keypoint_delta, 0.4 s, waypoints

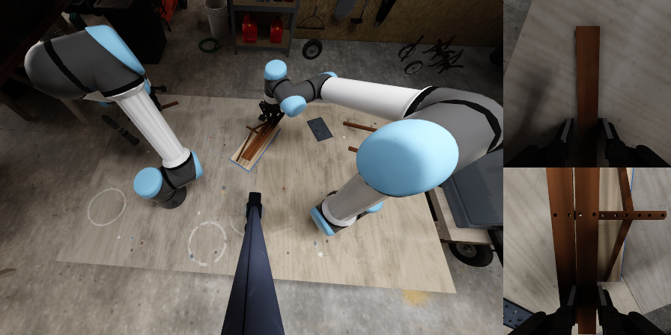R 97 687 547, 6 99 8, -83 0 56, 23. L -574 815 737, -1 100 0, 42 1 -91, 35. Camera 839, 0 93 37, 100 0 0

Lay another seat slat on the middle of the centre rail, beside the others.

R500500500492500505508500495 L500500500492500518508500482
